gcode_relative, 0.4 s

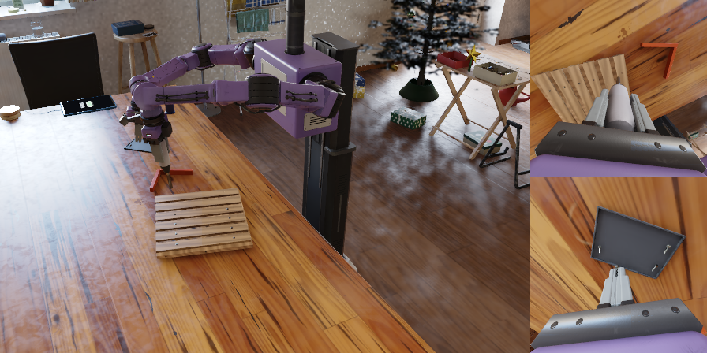R 552 -354 55, 18 4 -98, -96 25 -16, 2. L 568 105 214, -12 -11 -99, -59 -79 16, 37. Base. Camera 883 1519 987, -37 -77 -52, -90 43 0

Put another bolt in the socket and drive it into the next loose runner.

T1 G91 G1 X-6.7 Y66.6 Z0.1 A-5.0 B-11.1 C25.8 S0.0
T2 G91 G1 X0.3 Y-57.8 Z12.4 A-7.0 B3.7 C-15.8 S27.2
